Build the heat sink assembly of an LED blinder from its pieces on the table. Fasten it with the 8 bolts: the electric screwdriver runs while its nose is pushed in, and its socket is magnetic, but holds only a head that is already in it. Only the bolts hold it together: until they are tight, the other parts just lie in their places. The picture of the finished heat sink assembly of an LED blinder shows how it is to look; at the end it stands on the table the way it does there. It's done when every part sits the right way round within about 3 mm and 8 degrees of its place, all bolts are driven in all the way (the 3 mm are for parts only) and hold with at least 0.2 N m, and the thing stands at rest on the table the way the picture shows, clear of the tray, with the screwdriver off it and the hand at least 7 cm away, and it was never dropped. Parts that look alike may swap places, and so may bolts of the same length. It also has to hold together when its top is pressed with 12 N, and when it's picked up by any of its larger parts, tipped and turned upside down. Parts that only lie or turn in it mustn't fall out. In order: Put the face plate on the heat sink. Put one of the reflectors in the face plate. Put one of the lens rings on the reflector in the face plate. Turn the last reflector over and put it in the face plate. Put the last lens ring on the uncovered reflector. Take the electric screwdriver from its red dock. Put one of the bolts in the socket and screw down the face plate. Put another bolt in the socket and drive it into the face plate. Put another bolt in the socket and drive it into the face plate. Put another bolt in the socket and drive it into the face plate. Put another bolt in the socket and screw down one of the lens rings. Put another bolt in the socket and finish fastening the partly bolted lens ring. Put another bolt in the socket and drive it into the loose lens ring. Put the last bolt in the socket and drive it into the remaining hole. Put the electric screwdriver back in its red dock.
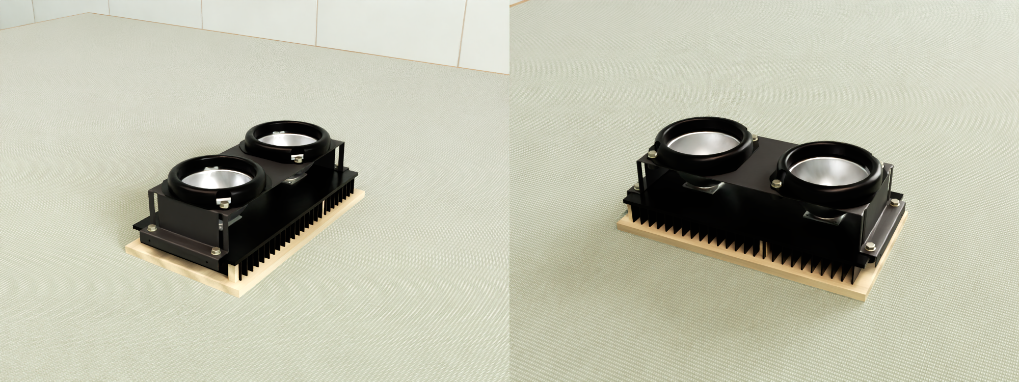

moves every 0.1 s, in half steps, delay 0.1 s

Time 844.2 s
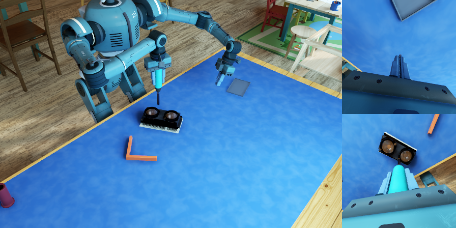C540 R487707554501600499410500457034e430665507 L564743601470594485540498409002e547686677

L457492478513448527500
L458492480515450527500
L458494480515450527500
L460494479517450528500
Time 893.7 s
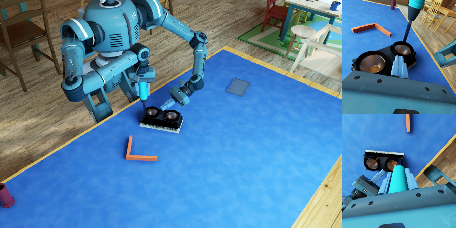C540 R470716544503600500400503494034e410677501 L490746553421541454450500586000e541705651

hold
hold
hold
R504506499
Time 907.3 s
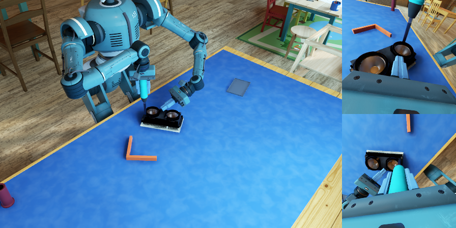C540 R471714544503600500400503494033e410673501 L491745553421540453450501586000e540705651

hold
hold
hold
hold
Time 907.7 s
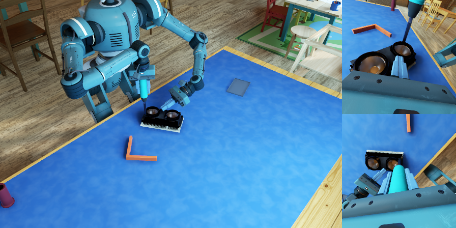C540 R471713544503600500400503494033e410673501 L490745553421539454450501586000e540705651

R499500498
R499498498
hold
hold
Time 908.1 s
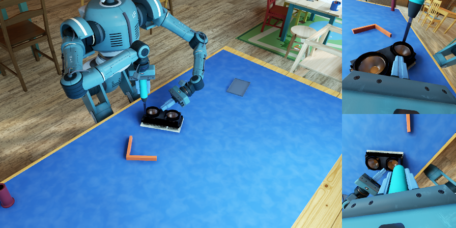C540 R471713544503600500400503494033e410673500 L490745553421540453450501586000e540705651

hold
hold
hold
hold
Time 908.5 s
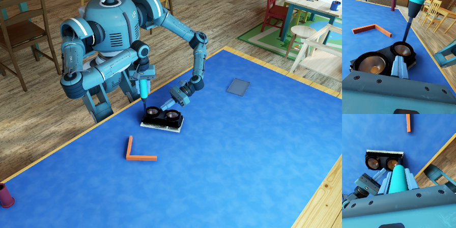C540 R471713544503600500400503494033e410673500 L490745553421539453450501586000e540705651

hold
hold
hold
hold
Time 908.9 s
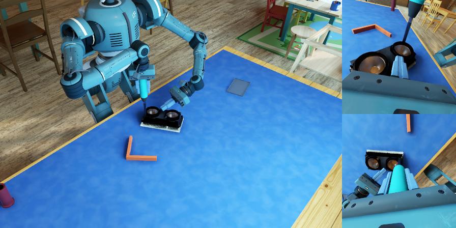C540 R471713544503600500400503494033e410673500 L490745553421539453450501586000e540705651

hold
hold
hold
R499500498497500508500
R499500498
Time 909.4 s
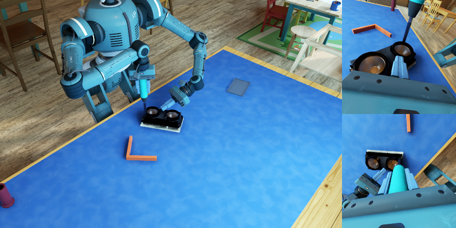C540 R471713544503600500400503494033e410672500 L490745553421540454450501586000e540705651

hold
hold
hold
hold
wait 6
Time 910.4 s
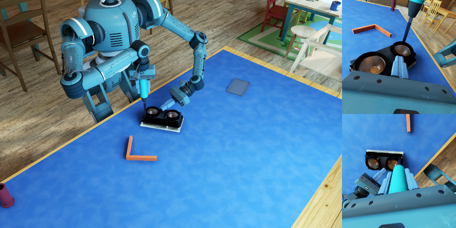C540 R471713544503600500400503494033e410672501 L490745553421539454450501586000e540705651

hold
hold
hold
hold
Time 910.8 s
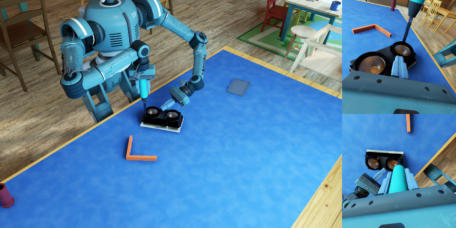C540 R471713544503600500400503494033e410672500 L490745553421539454450501586000e540705651

hold
hold
hold
hold
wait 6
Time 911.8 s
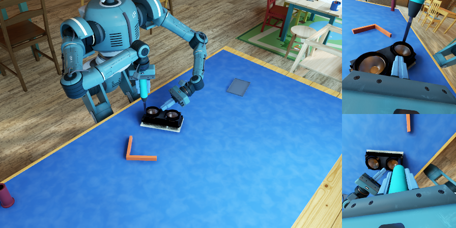C540 R471713544503600500400503494033e410672500 L490745553421539454450501586000e540705651

R499502498496500506500
hold
R499500498
hold
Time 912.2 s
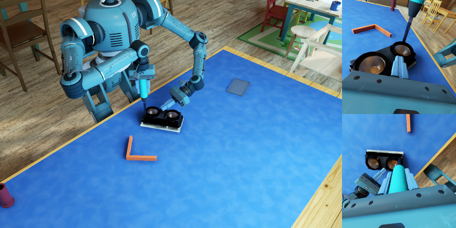C540 R471713544504600500400504494033e410672500 L490745553421540454450501586000e540705651

hold
hold
hold
hold
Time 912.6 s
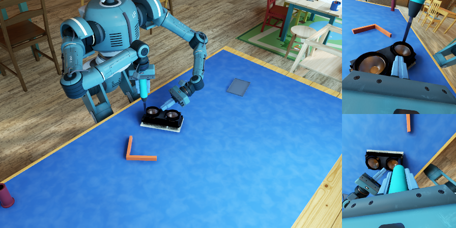C540 R471713544504600500400504494033e410672500 L490745553421540454450501586000e540705651

hold
hold
hold
hold
hold
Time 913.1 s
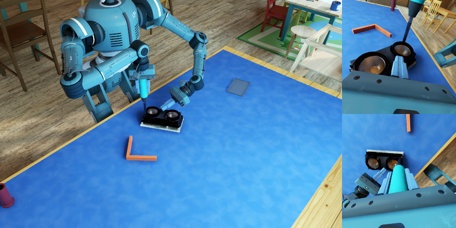C540 R471713544504600500400504494033e410672500 L490745553421539454450501586000e540705651

hold
hold
hold
hold
hold
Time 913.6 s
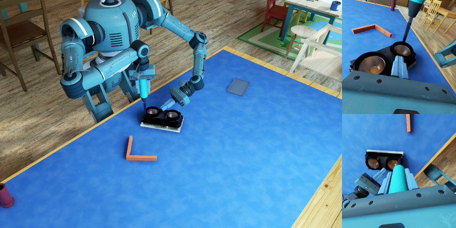C540 R471713544504600500400504494033e410672500 L490745553421540454450501586000e540705651

hold
R499502496
R497502497498500505500
R497502497
R497502497497500503500
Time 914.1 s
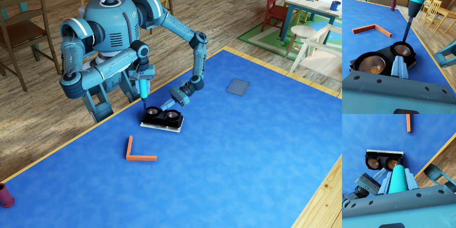C540 R471713544504600500400504494033e409673500 L490745553421539453450501586000e540705651

R497502497
R497500497499500503500
R497500497
R497500497499500503500
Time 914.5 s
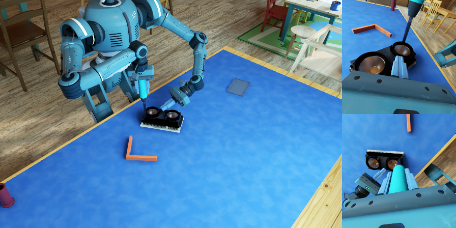C540 R470713544506600501400506494033e408673500 L490745553421540453450501586000e540705651

hold
hold
R497500499
R497498499498500501500
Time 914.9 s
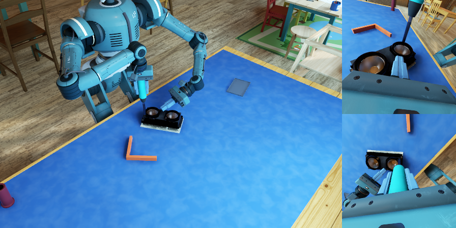C540 R469713543506600501400506495033e407673500 L490746553421540454450501586000e540705651

R497498499499500498500
R499498498501500497500
R499500498501500497500
R497500499503500497500
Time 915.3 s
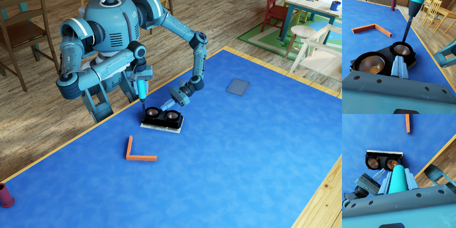C540 R469713543506600501400506494033e406673500 L490746553421540453450501586000e540705651

hold
R499498498501500497500
hold
hold
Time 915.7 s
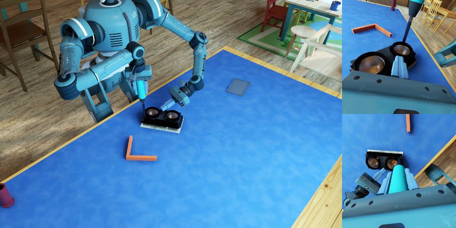C540 R468713543508600502400508494033e404673500 L490746553421540454450501586000e540705651

hold
hold
hold
hold
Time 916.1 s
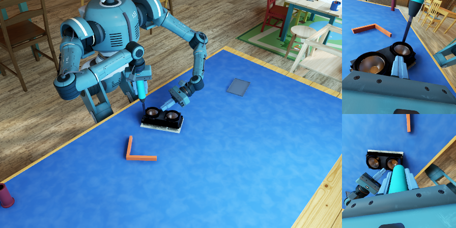C540 R468713543508600502401509494033e404673500 L490746553421540453450501586000e540705651

hold
hold
hold
hold
hold
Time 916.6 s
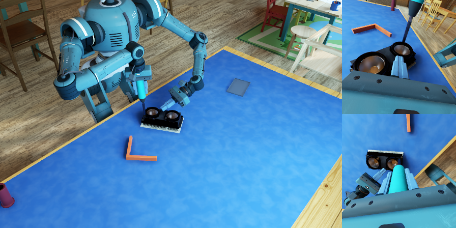C540 R468713543508600502401509494033e404673500 L490746553421540453450501586000e540705651

hold
hold
hold
hold
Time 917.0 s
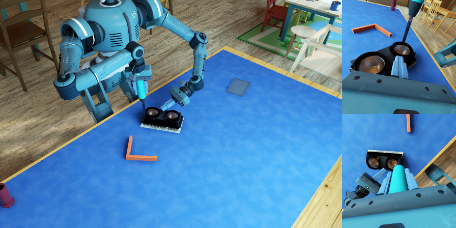C540 R468713543508600502401509494033e404673500 L490746553421540453450501586000e540705651

hold
hold
hold
hold
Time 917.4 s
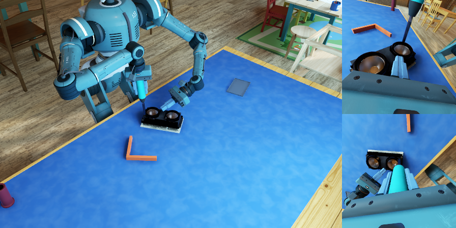C540 R468713543508600502401509494033e404673500 L490746553421540454450501586000e540705651

hold
hold
hold
hold
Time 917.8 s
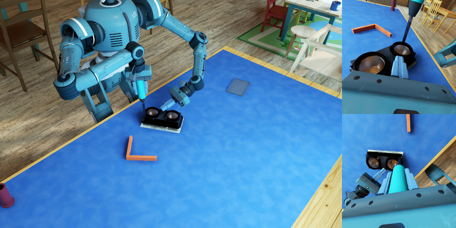C540 R468713543508600502401509494033e404673500 L490746553421540454450501586000e540705651

hold
hold
hold
hold
hold
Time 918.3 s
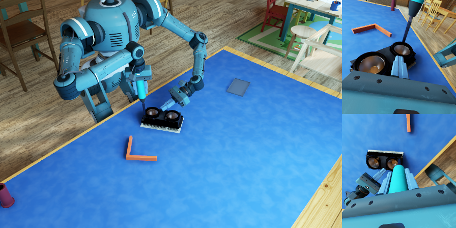C540 R468713543508600502401509494033e404673500 L490746553421540454450501586000e540705651

hold
hold
hold
hold
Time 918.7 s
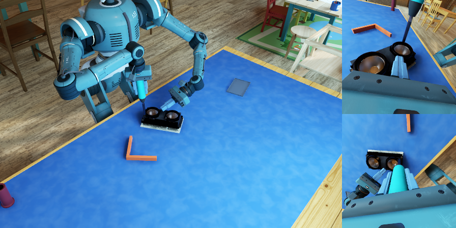C540 R468713543508600502401509494033e404673500 L490746553421540454450501586000e540705651

hold
hold
hold
hold
hold
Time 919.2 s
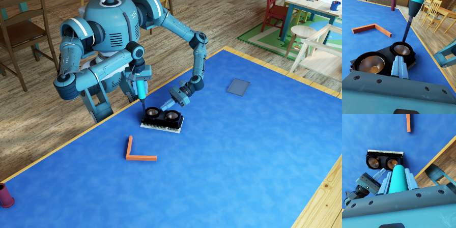C540 R468713543508600502401509494033e404673500 L490746553421540454450501586000e540705651

hold
hold
hold
hold
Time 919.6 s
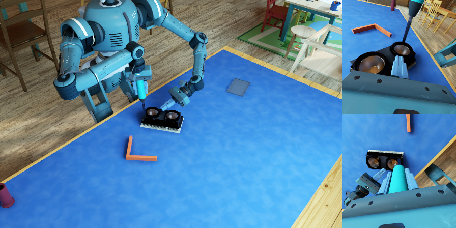C540 R468713543508600502401509494033e404673500 L490746553421540454450501586000e540705651

hold
hold
hold
hold
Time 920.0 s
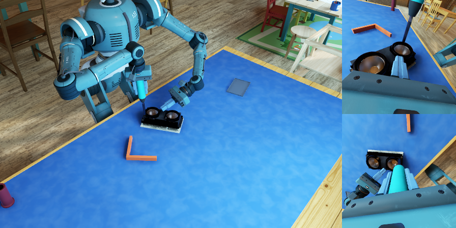C540 R468713543508600502401509494033e404673500 L490746553421540454450501586000e540705651

hold
hold
hold
hold
hold
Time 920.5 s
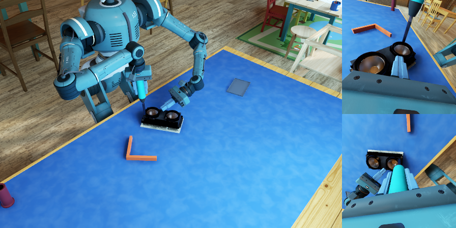C540 R468713543508600502401509494033e404673500 L490746553421540454450501586000e540705651

hold
hold
hold
hold
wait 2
